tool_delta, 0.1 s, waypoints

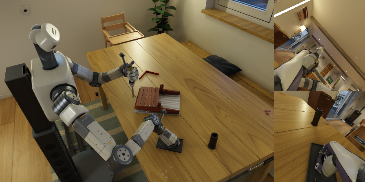R 138 1040 761, 12 98 17, 80 0 -59, 0, tips 18 41 105, 20 54 106, 6 45 63, -10 42 56, -22 42 51. L -107 622 903, -39 -24 -89, -90 31 31, 0, tips 69 -93 80, 22 -49 86, 5 -43 81, -11 -41 78, -29 -44 74. Base. Camera 1037, -4 63 78, 100 7 0

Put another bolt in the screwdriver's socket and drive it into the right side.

R500500500500499500500t500504499i501496498m500499501r500500500l500500500 L499500501501500500500t496498500i500501497m500500495r500499497l500500499 B500499500
